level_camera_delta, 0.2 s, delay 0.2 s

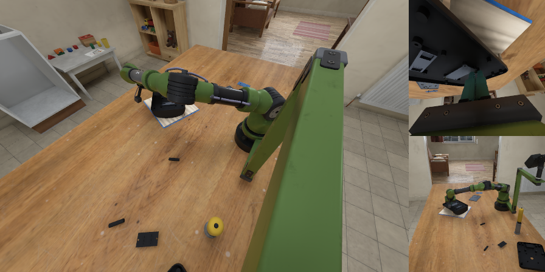R -232 454 636, 25 77 59, -92 0 40, 6. Camera 537, 0 81 59, 100 0 0

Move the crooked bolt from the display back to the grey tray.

R500499497516500498494
